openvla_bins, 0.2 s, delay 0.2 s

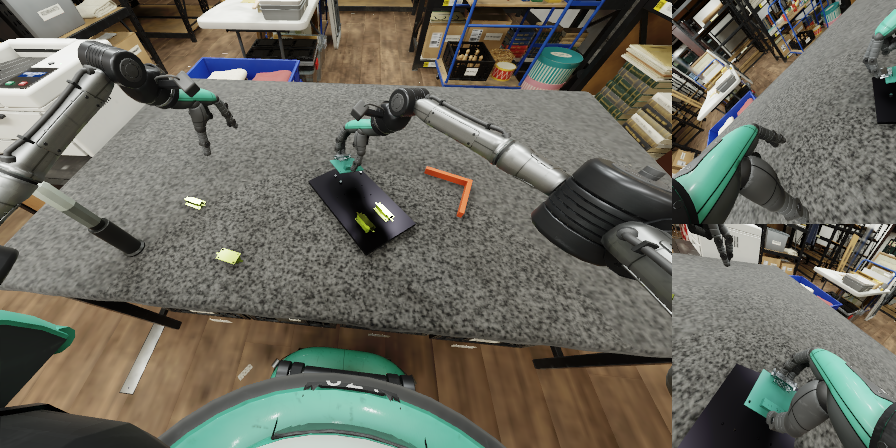R 31 -175 630, -24 67 70, -49 -71 50, 51, tips 15 13 125, 23 80 125, 6 80 125, -10 43 56, -22 42 51. L -282 -214 563, 4 54 84, -29 81 -51, 95, tips 15 9 124, 23 -101 126, 6 -103 125, -10 -40 66, -21 -39 60. Base. Camera 508, -1 -55 -83

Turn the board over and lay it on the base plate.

127 128 133 137 137 118 97 127 129 128 128 128 128 128 128 128 128 128 128 128 128 128 128 128 128 128 127 129 253 128 128 128 128 128 128 128 128 128 128 128 128 128 128 128 128 128 128
